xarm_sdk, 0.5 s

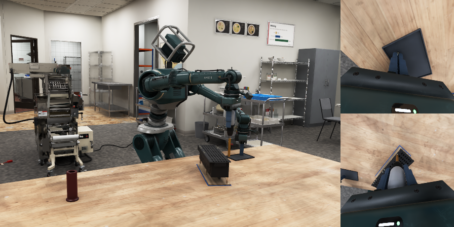R 618 -409 272, 0 0 -100, 0 -100 0, 35. L 514 71 15, -1 0 -100, 38 -92 0, 2. Base. Camera 1100 -1676 502, -53 84 -14, 84 54 2
right.set_servo_cartesian([618.3, -408.9, 271.9, 179.9, 0.2, 0.1])
right.set_gripper_position(268)
left.set_servo_cartesian([514.4, 71.1, 15.1, 179.9, 0.4, 22.5])
left.set_gripper_position(15)
base.move(0.0, 0.0, 0.0)

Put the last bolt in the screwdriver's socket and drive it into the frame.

right.set_servo_cartesian([615.3, -380.1, 278.0, 179.8, 0.2, 0.1])
right.set_gripper_position(0)
left.set_servo_cartesian([515.7, 63.3, 26.8, 179.7, -3.2, 20.5])
left.set_gripper_position(33)
base.move(-0.1, -0.3, 0.0)
